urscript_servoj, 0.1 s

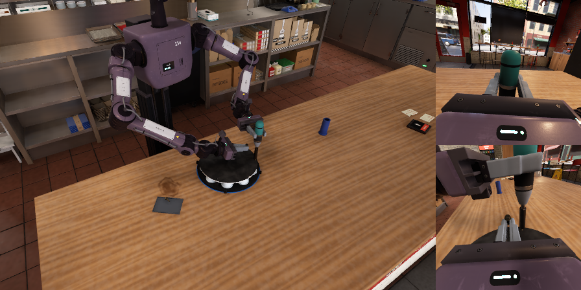R joints 61 36 -99 78 9 20 -114, 600 27 108, 40 89 -23, 91 -41 -1, 5. L joints 60 39 -101 91 43 -19 -116, 657 45 208, 90 -44 4, -44 -90 2, 36. Torso joints 716. Base. Camera 1197 -748 928, -55 54 -64, 70 71 0
servoj([1.0681, 0.6235, -1.7327, 1.3695, 0.1621, 0.3439, -1.9920]) # right
rq_move(244) # right
servoj([1.0421, 0.6742, -1.7687, 1.5939, 0.7507, -0.3356, -2.0178]) # left
rq_move(172) # left
set_torso([0.716])
set_base([0.000, 0.000, 0.0000])

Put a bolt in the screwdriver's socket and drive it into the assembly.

rq_move(255) # right
servoj([1.0397, 0.6768, -1.7698, 1.5954, 0.7560, -0.3324, -2.0202]) # left
rq_move(253) # left
set_base([0.000, 0.000, 0.0001])
